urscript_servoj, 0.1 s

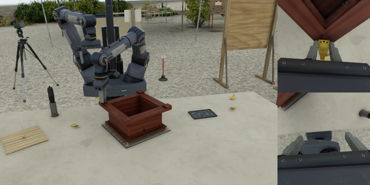R joints -21 7 10 99 -18 85 35, 356 -125 340, 0 0 -100, 0 -100 0, 110. L joints -25 61 16 58 -31 76 -63, 541 -80 165, -1 -1 -100, 94 -33 -1, 28. Torso joints 480. Base. Camera 1717 -31 659, -92 12 -37, 14 99 -3
servoj([-0.3696, 0.1257, 0.1793, 1.7289, -0.3203, 1.4830, 0.6093]) # right
rq_move(0) # right
servoj([-0.4350, 1.0726, 0.2749, 1.0156, -0.5404, 1.3212, -1.1063]) # left
rq_move(189) # left
set_torso([0.480])
set_base([0.000, 0.000, 0.0000])

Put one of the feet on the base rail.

servoj([-0.4358, 1.0770, 0.2742, 1.0141, -0.5412, 1.3188, -1.1057]) # left
rq_move(255) # left
